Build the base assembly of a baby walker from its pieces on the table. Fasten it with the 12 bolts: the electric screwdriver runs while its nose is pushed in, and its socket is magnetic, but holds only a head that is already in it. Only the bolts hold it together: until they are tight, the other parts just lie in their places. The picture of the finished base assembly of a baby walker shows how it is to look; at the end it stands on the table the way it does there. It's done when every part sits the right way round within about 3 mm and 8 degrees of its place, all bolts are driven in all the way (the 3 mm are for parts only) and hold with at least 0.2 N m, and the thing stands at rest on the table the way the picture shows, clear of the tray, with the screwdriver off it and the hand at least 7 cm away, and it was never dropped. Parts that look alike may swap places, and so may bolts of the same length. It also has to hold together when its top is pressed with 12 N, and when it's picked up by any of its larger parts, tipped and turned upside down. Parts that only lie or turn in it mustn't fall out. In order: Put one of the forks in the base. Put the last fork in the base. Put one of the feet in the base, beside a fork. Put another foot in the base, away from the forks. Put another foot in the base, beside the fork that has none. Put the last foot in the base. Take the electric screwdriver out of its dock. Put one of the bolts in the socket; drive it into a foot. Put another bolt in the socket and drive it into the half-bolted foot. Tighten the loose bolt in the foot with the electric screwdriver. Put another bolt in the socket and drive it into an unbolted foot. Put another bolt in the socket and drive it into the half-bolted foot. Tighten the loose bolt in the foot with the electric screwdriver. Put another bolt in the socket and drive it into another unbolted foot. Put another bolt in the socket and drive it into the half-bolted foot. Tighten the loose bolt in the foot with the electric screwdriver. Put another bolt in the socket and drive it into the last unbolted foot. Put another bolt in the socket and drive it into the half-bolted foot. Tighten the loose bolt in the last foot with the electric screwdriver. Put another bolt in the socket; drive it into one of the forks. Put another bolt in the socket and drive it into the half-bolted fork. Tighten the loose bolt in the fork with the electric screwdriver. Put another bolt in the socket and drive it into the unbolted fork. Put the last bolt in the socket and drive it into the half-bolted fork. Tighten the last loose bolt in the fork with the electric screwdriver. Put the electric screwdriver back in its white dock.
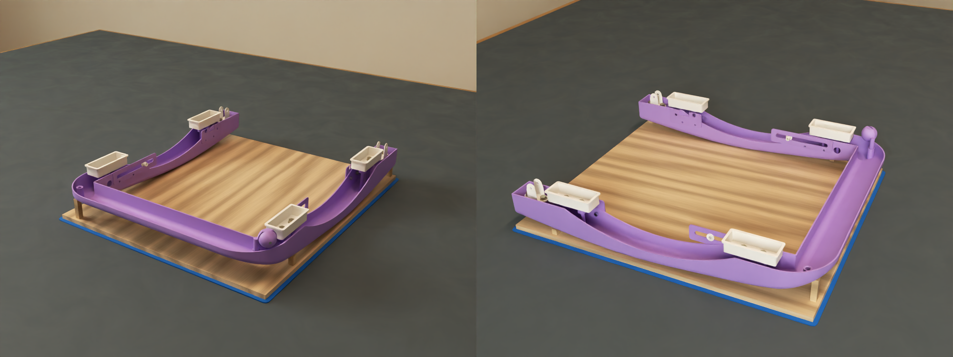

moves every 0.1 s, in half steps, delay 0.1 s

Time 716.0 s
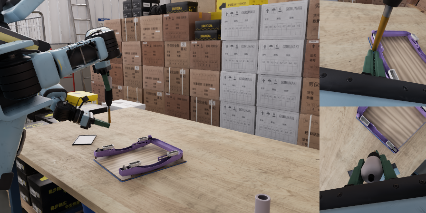C513 R441557594520598499498500400036e451506520 L439599594590539521522500403001e341534623

hold
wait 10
L500500500500500500514
L500500500500500500506
R499496498
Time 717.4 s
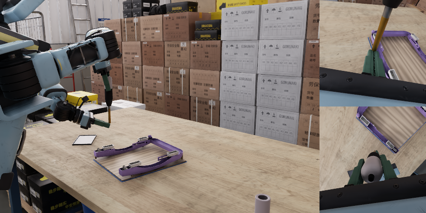C513 R441557594521598500498500400036e451506520 L439599594590539521522500403011e341534623

hold
hold
R498496501
hold
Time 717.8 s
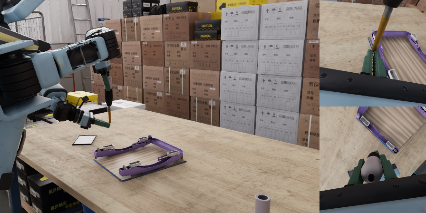C513 R441557594521598500498500400036e451506519 L439599594590539521522500403004e341534623

R498492501
R499486498
R500482496
R502480493500502500500
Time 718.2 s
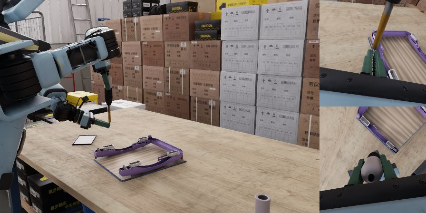C513 R441555593521598500498500400036e451505519 L439599594590539521522500403004e341534623

R502480489
R501484487
R501490491
hold
